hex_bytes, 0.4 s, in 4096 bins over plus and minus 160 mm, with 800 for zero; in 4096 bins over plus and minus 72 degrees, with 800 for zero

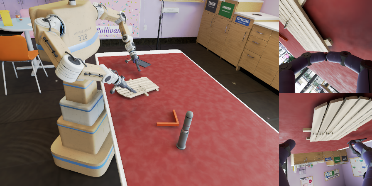R -37 652 1044, 42 65 64, -73 -18 66, 110, tips 0 -64 146, 0 63 147. L 47 709 1382, 40 67 -63, 12 64 76, 1, tips 0 10 130, 0 -8 131. Base. Camera 758, 3 56 83, 100 -6 0

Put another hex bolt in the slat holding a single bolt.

80080080080080080020C80080080080080080083074588285E7D76A4FF4800800800800800800800800800
